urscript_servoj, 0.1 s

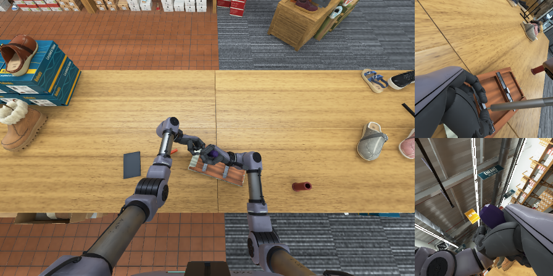R joints -2 -5 93 110 -87 -18, 343 34 1054, -52 83 18, 79 39 48, 0, tips 35 64 102, 21 39 66, 5 38 66, -11 34 62, -26 31 59. L joints 29 -6 52 47 -98 -4, 430 38 856, -80 -48 -35, -60 63 50, 2, tips 15 -34 109, 22 -59 110, 5 -43 74, -11 -40 66, -27 -38 59. Torso joints 558. Base. Head 0 69. Camera 216 0 1645, 36 0 -93, 0 -100 0
servoj([-0.0384, -0.0935, 1.6270, 1.9278, -1.5152, -0.3165]) # right
rq_move(255) # right
set_thumb([0.035, 0.064, 0.102]) # right
set_index([0.021, 0.039, 0.066]) # right
set_middle([0.005, 0.038, 0.066]) # right
set_ring([-0.011, 0.034, 0.062]) # right
set_little([-0.026, 0.031, 0.059]) # right
servoj([0.4996, -0.0991, 0.9048, 0.8149, -1.7059, -0.0711]) # left
rq_move(249) # left
set_thumb([0.015, -0.034, 0.109]) # left
set_index([0.022, -0.059, 0.110]) # left
set_middle([0.005, -0.043, 0.074]) # left
set_ring([-0.011, -0.040, 0.066]) # left
set_little([-0.027, -0.038, 0.059]) # left
set_torso([0.558])
set_base([0.000, 0.000, 0.0000])
set_head([-0.0004, 1.1999])

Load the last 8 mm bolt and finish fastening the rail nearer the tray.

servoj([-0.0404, -0.0901, 1.6355, 1.9202, -1.5122, -0.3085]) # right
set_thumb([0.035, 0.065, 0.102]) # right
set_index([0.018, 0.046, 0.059]) # right
set_middle([0.009, 0.047, 0.057]) # right
set_ring([-0.008, 0.042, 0.054]) # right
set_little([-0.025, 0.041, 0.047]) # right
servoj([0.5003, -0.0992, 0.9035, 0.8150, -1.7054, -0.0715]) # left
rq_move(247) # left
set_thumb([0.016, -0.034, 0.108]) # left
set_index([0.022, -0.060, 0.110]) # left
set_ring([-0.012, -0.040, 0.066]) # left
set_base([0.000, 0.000, 0.0002])
